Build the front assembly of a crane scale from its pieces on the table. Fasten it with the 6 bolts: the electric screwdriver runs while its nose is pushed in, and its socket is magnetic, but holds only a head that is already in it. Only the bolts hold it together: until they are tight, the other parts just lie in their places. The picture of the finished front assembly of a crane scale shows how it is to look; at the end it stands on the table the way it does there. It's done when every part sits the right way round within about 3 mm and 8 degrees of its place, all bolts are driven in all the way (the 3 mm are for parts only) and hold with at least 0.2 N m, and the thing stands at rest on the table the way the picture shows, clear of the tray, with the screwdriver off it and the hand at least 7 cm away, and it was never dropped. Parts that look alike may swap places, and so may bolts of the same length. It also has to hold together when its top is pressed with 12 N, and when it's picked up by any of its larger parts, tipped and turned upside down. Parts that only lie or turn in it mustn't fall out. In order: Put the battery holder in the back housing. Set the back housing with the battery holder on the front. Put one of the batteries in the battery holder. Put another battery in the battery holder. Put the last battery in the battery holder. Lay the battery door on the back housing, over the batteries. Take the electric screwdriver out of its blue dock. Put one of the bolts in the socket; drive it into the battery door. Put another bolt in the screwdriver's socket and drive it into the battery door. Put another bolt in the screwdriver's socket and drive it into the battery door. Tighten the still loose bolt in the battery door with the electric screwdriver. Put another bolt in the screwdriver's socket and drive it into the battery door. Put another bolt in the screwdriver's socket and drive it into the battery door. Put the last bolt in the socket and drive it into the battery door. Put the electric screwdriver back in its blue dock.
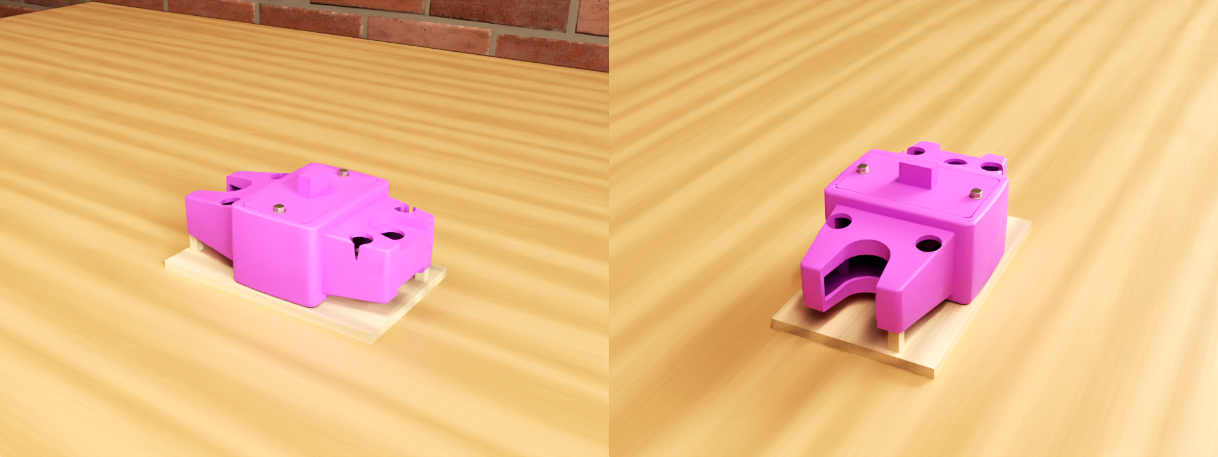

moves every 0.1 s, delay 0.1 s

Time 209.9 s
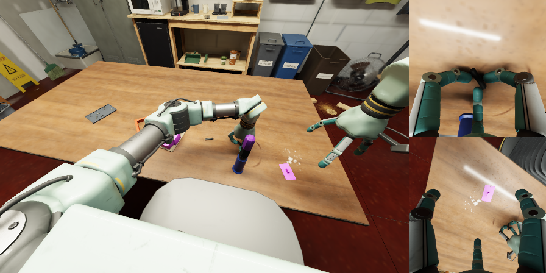C551 R601593314500600499402500520142t500418647i571541647m429541647e638538255 L542640349500600500587500549024t500520633i517489633m483490633e474577330

L498497499t500495500i496503500m504502500
hold
L499497499t500495500i495503500m504502500
Lt500496500i495503500m504503500
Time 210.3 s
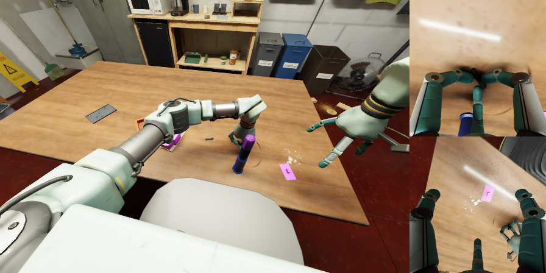C551 R601593314500600499402500521142t500418647i571541647m429541647e638538255 L542640348500600500587500549017t500516633i515492633m485492633e474576330

Lt500500499i498501498m502501499
Lt500499498i497502497m503502497
hold
Lt500497499i497502498m503502498
